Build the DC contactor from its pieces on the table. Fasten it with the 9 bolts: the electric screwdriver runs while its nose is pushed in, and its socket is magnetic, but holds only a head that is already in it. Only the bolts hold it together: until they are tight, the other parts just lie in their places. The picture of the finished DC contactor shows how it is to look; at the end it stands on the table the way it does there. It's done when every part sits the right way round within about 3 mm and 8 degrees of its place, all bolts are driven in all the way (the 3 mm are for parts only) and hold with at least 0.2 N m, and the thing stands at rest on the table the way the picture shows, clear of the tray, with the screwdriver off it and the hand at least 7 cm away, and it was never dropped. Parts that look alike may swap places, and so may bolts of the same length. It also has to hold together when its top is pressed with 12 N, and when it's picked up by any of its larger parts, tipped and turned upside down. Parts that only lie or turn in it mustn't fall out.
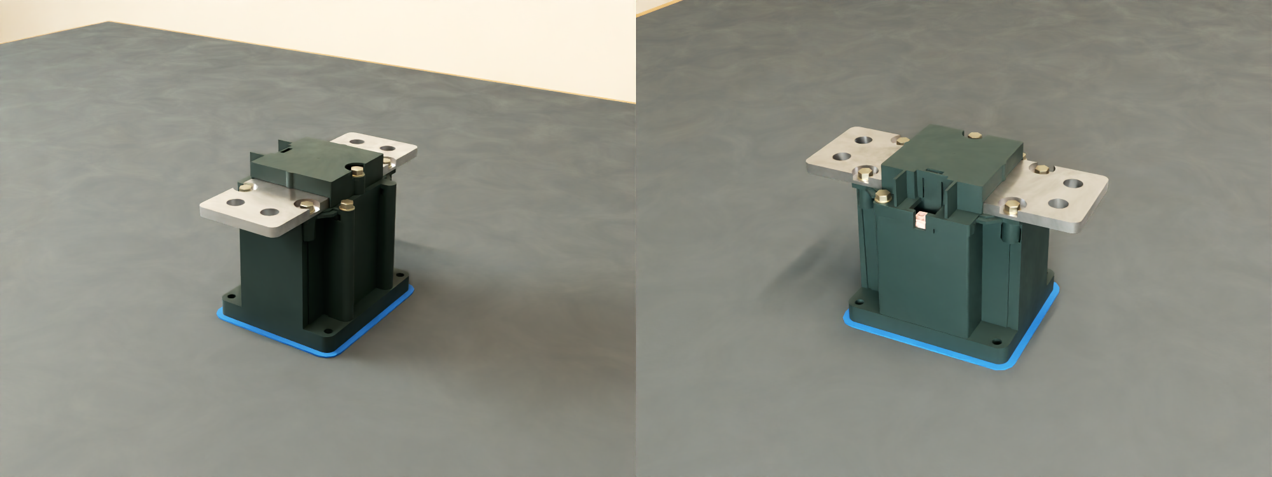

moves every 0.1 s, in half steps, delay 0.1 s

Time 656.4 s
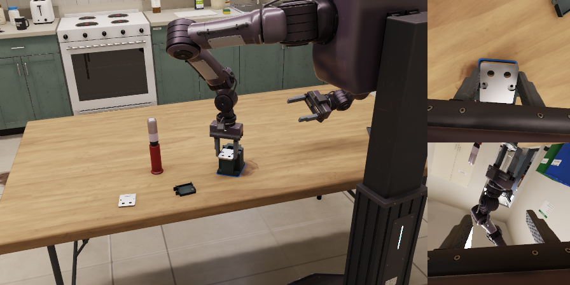C527 R568650610409500458536550421081e689597614 L505683583499600501405498531055e478564533

L500494500
L500496500499500498500
L500500497
L500502497
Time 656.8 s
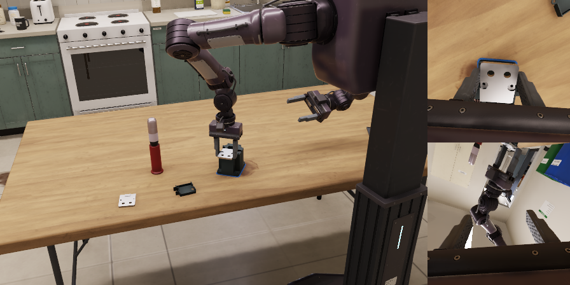C527 R568650610409500458536550421081e689597614 L505683583500600500405500531055e478564533

L502502496
L502504496
hold
hold
hold
L502504496
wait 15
L502502496
L502498496
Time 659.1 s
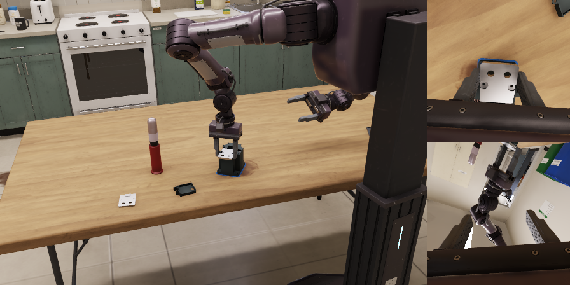C527 R568650610409500458536550421081e689597614 L505683583500600501405500531055e478564533

hold
L502500496
L504502495
L502504496
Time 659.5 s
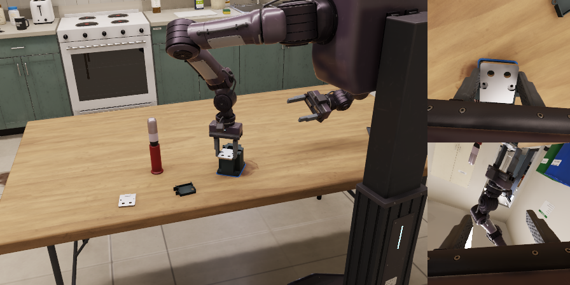C527 R568650610409500458536550421081e689597614 L505683583500600501405500531055e478564533

L502506496
L502504499
L502506499
hold
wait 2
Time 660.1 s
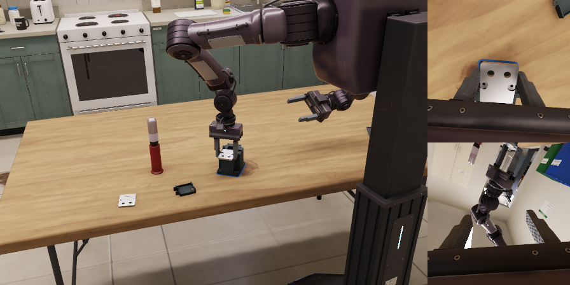C527 R568650610409500458536550421081e689597614 L505683583500600500405500531055e478565533

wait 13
L502504499
L500500500
L500496500
L501498502500498503500
L501502502
L501506502
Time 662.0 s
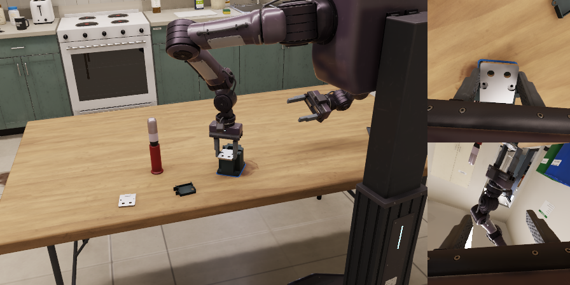C527 R568650610409500458536550421081e689597614 L505683583499600500405499531055e478565533

hold
L501508502
hold
hold
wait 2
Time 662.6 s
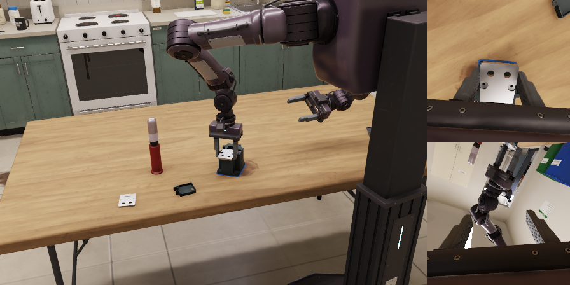C527 R568650610409500458536550421081e689597614 L505683583499600500405500531055e478565534

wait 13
L501508502501500502514
L501508502501500502511
hold
hold
hold
L502504499
hold
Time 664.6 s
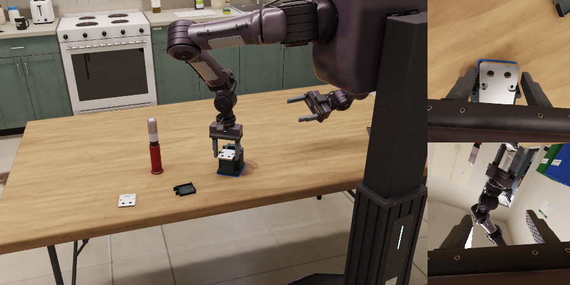C527 R568650610409500458536550421081e689597614 L505684583499600500405499531065e478565534

hold
hold
hold
hold
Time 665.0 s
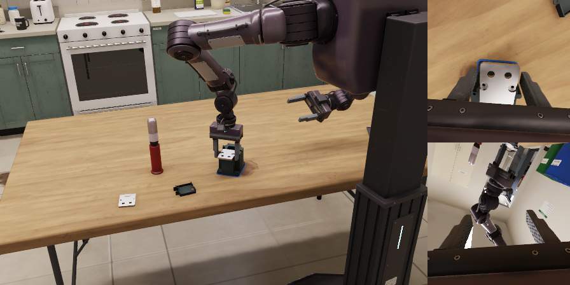C527 R568649610409500458536550421081e689597614 L505684583499600500405499531066e478565534

hold
hold
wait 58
L502496499
L500490497
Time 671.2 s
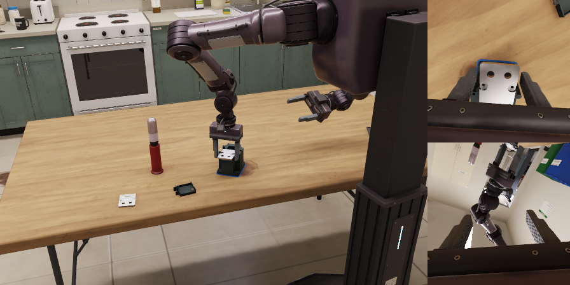C527 R568650610409500458536550421081e689597614 L505684583499600500405499531066e478565534

L499482498
L502474499
L503470500
L503474498
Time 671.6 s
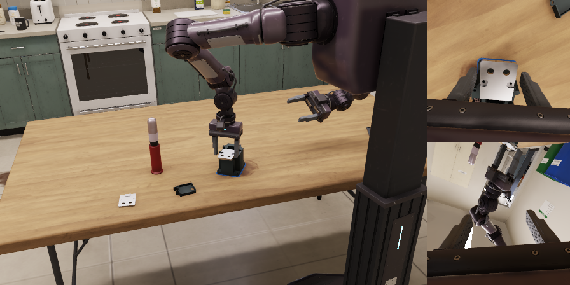C527 R568650610409500458536550421081e689597614 L505681583499600500405499531066e478564533

L503482498
L502490499
hold
hold
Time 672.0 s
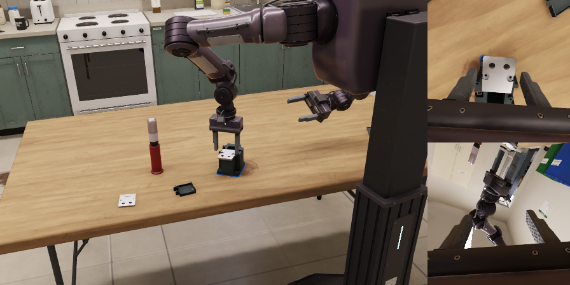C527 R568650610409500458536550421081e689597614 L505677583499600500405499531066e477562531

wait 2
B502502502
B509509511
B519521523
B528531534
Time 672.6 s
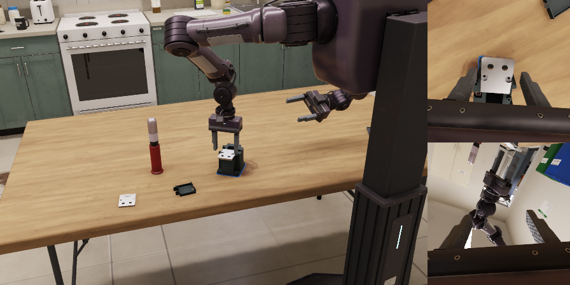C527 R566649610410499457537550422081e685597616 L503676582498600500404498529066e475562530

B533537540
B533538541
B529534535
B521524526
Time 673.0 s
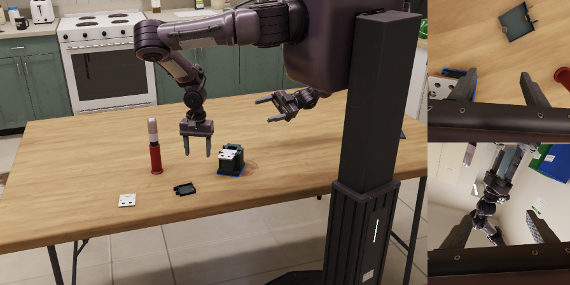C527 R534650610415500447546549426081e655597629 L476677576499600500402499518066e456562520

B510511513
hold
hold
hold
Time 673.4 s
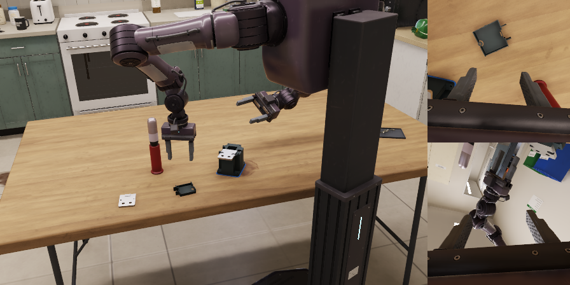C527 R523650608418500443550550429081e642596633 L465677570499600500401499513066e448562514

hold
hold
hold
hold
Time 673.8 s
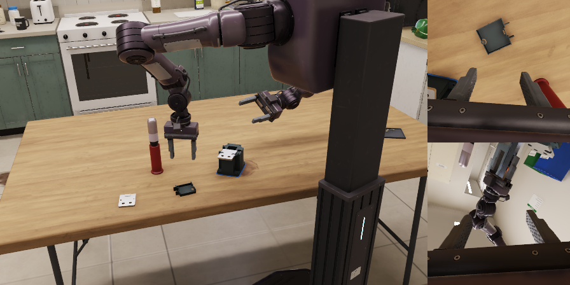C527 R524650608418500443550550429081e642597633 L466677571499600500401499513066e448562515

hold
hold
hold
hold
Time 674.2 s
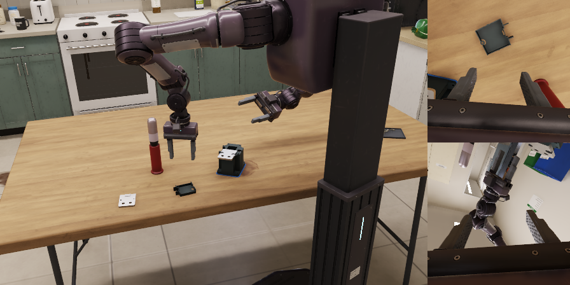C527 R524650608418500443550550429081e642597633 L466677571499600500401499513066e448562515

L500500500500500500504
L498500497
L491502491500498500500
L478506486500496500497
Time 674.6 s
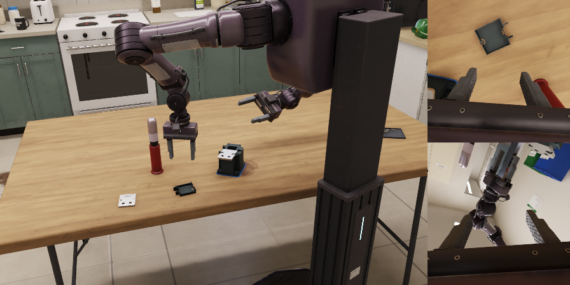C527 R523650608418500443550550429081e642597633 L466677571499600500401499513070e448562515

L462510480500494500500
L443514471500490500500
L433518464500488500500
L426520457500488500500
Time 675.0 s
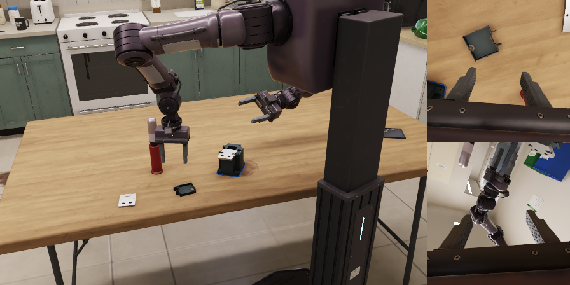C527 R524650608418500443550550429081e642597633 L457679567499600500400499508067e448562511

L422522455502488499500
L419524454502486499500
L416522456501486502500
L419520461501488502500
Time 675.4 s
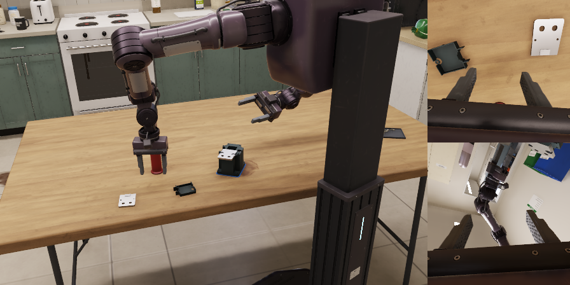C527 R523650608418500443550550429081e642597633 L439685557500600500400500498067e449563504

L426524464500488500500e500510517
L440528474500490500500
L456530482501494502500
L475532488500496503500
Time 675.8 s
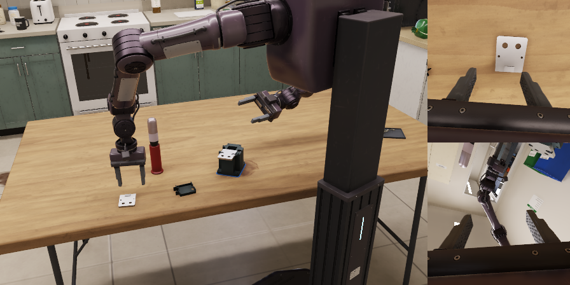C527 R523649608418500443550550429081e642596633 L423691550500600500401500489067e449565506

L490530492
L498524497500498500500
L501514502
L502506503
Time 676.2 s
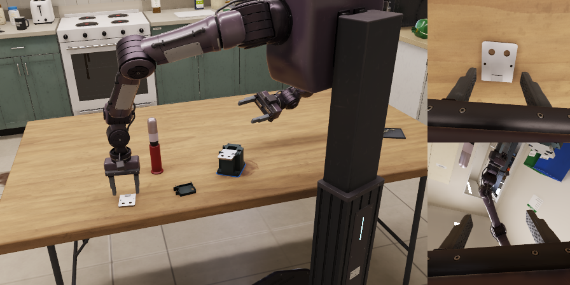C527 R523650608418500443550550429081e642596633 L419698548500600500401500487067e450570510

hold
hold
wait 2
L503498500
hold
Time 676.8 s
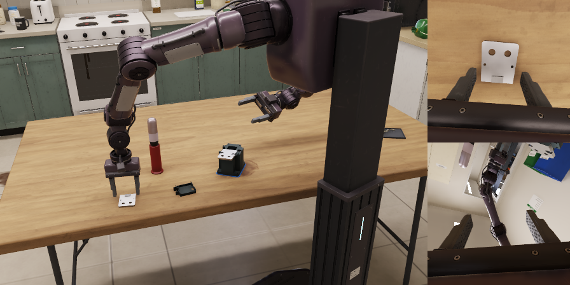C527 R523650608418500443550550429081e642596633 L419699549500600500401500487067e450571511

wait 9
L504500499
L504504499
L506508501
L504512502
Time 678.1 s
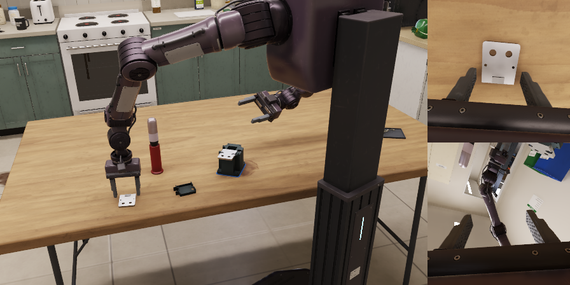C527 R523650608418500443550550429081e642596633 L419700549500600500401500487067e450571512

L503514500
L503514500
L502508499
L503502500
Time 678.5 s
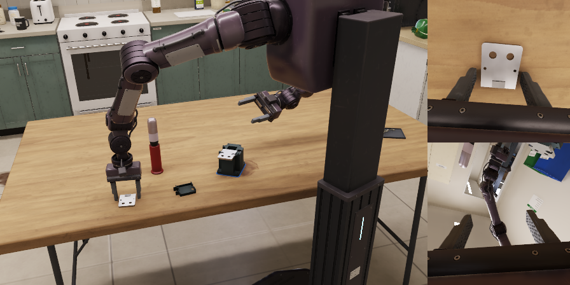C527 R523650608418500443550550429081e642596633 L419703549500600500401500487067e451574514

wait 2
L503498500500500500460
L503498500500500500460
L502498499500500500460
hold
